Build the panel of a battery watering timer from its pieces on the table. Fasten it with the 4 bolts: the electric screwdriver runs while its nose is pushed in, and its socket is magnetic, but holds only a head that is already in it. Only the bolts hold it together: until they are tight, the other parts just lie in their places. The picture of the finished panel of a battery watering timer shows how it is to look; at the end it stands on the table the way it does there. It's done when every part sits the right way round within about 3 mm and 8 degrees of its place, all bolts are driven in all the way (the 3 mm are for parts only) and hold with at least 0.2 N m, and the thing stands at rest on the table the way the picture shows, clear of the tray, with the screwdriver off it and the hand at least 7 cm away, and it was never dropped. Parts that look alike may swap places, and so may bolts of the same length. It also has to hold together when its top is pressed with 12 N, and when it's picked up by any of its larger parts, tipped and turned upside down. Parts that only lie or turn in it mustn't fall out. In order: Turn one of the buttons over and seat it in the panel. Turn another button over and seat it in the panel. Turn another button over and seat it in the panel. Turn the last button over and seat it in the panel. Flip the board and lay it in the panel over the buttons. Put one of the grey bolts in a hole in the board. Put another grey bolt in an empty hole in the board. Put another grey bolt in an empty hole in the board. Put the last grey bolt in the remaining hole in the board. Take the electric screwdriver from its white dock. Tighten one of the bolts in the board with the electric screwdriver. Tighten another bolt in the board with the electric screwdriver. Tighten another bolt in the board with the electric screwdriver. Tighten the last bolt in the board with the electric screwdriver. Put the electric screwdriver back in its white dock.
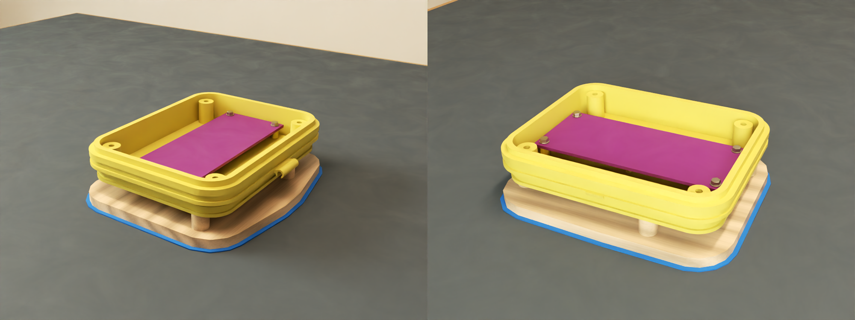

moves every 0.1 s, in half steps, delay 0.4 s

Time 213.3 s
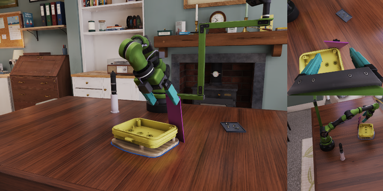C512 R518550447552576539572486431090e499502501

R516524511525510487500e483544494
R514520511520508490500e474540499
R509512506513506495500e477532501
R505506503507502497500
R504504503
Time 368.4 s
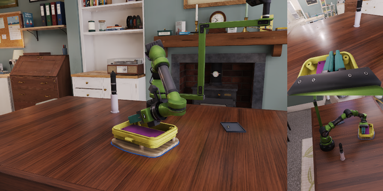C512 R486571471429537560564500577008e513504497

R500498500
R500496502498500500500
R502494502491500502500
R502496502484502509500e484490507
R503496505477504512500
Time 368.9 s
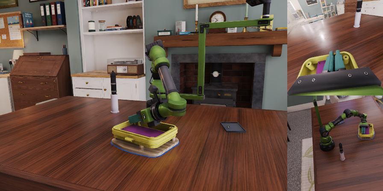C512 R486571471429537560564500577008e513504497

R505498507475504513500
R503498505477502512500
R503500505484502509500
R501500504489502506500
R500500502493502503500
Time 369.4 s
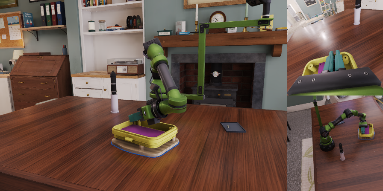C512 R486570472427540555565515574008e509500499

R500500500
R502500498498500502500
hold
R500500500
hold
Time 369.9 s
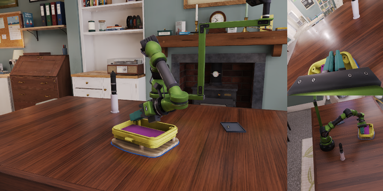C512 R487570473425542552565528571008e507499501

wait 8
R500502500
R500504498
R503506496
R502506498
R500504500
R500504498
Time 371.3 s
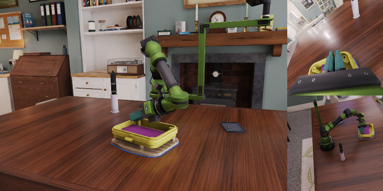C512 R487570472425542551565529571008e507499500

hold
R500502500
hold
R500502502
R500502502502500498500
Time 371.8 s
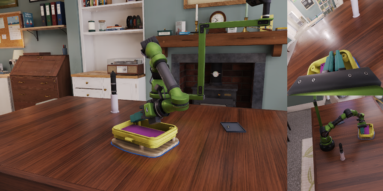C512 R487571472425542551565529570008e508500500

R500502502509500496500
R500502500516498491500
R496502497521498488500
R497504495526496485500
R497504495529496486500e511520488
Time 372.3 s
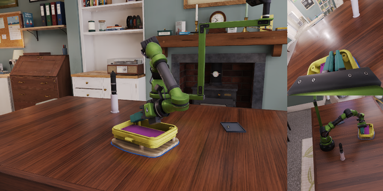C512 R487571472425542552565528571008e508500500

R499504496525498487500
R500504498512498492500
hold
R502504500500500498500
hold
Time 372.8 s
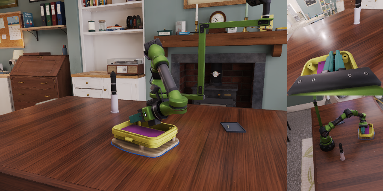C512 R486571471428538559565504576008e512504497

hold
hold
R502502502
R500498502
R500496502498500502500
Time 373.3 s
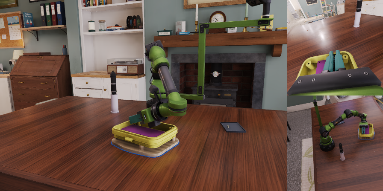C512 R486571470429537560564500577008e512504497

R500494502493502505500
R501496504486502507500
R503498505479502512500
R503498505476504516500
R501498504479504514500
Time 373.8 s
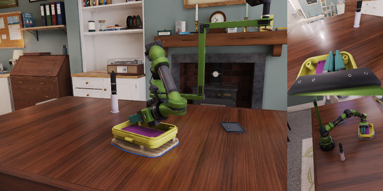C512 R486571471428537559564502577008e512503498

R501498504484504509500
R502498502489502506500
R500500502493500505500
R500500502496500501500
hold
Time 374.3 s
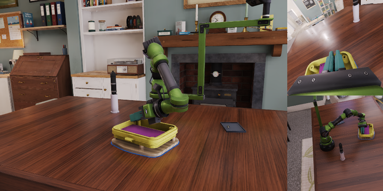C512 R487570472426539554565523572008e509500500

hold
R500500500500500502500
hold
hold
hold
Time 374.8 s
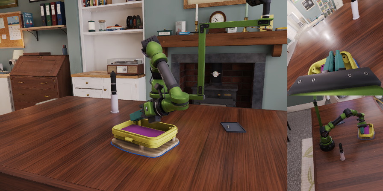C512 R487570472425541552565528571008e508499500

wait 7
R500502498
R499506496
R499506496
hold
R500502498
R500504500
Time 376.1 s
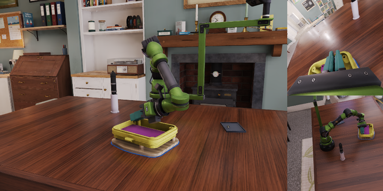C512 R487570472425540552565529571008e509500500

hold
R502502500
R502502500500502500500
R500502502502502500500
R500502502507498495500
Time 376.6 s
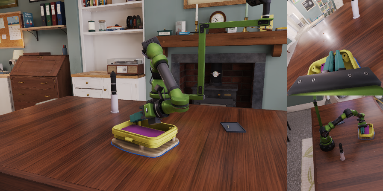C512 R487571472425540552565529571008e509501499

R498502500512498490500
R498502498519498488500
R497504495526496485500
R497504495528494483500e506518491
R497506495524496484500
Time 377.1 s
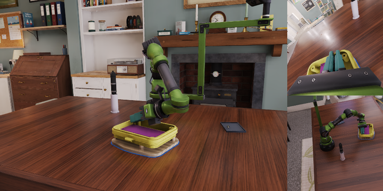C512 R487571472425540553565525572008e509501499

R496506497514498491500
hold
R500504500
hold
hold
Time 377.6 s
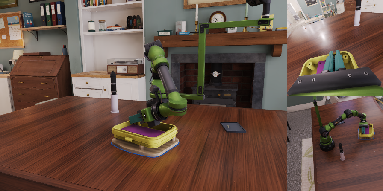C512 R486572470429537560565501576008e512504497

R500502500
R500498500
R500494502496500501500
R501492504488502508500
R503496507481504514500
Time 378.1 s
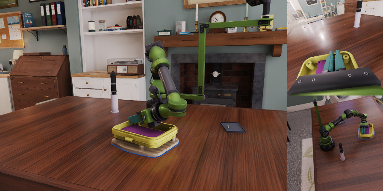C512 R486572470429537560564500577008e512505497

R503498507478506520500
R503498507478506520500
R503498505483504515500
R502498502490502508500
R502500502495502505500
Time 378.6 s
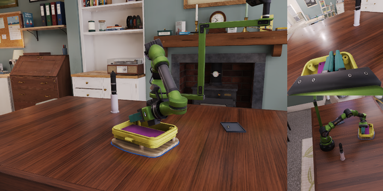C512 R486570471427537557565513575008e511502498

R502500500
hold
R500500500
hold
hold
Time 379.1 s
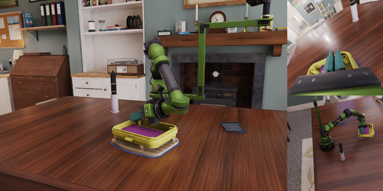C512 R487570473425536555565529570008e511501499

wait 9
R500504500
R500506500500500502500
hold
R500502500
R500502500502502500500
R498504500
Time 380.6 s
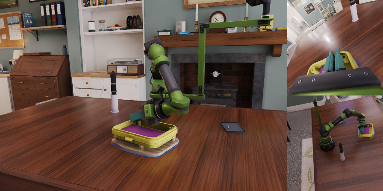C512 R487571472425536556565529570008e511502498

hold
hold
R500502500
R500502500502500500500
R498502500505500497500
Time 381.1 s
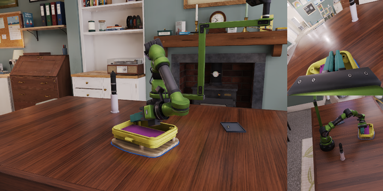C512 R487571472425536556566528570008e511502498

R498502500512498492500
R496502497519496486500
R496504497522494480500
R495504495523494478500
R496504497518496483500e495508497
R498504498508496491500
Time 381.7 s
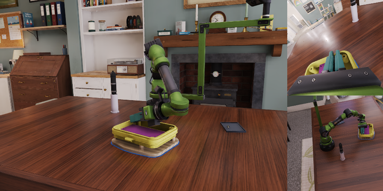C512 R487571472426536557566520573008e512503498

R500504500
hold
hold
hold
R500500502
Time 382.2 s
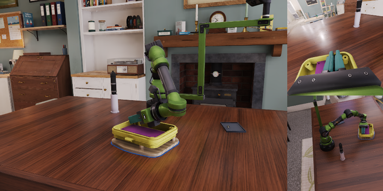C512 R486572471429537559564500577008e512504497

R499496504
R500494502493504507500
R502496502485506513500
R504498503482506519500
R504496503479506522500
